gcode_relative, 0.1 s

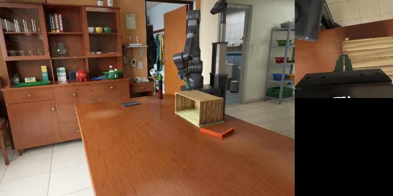R 216 313 947, -34 -10 -94, -25 97 -1, 6. Base. Camera 626 1699 1210, -7 -97 -23, -100 8 -3

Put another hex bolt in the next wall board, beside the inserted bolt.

G91 G1 X0.0 Y-0.1 Z-2.0 A0.0 B0.0 C0.0 S0.0
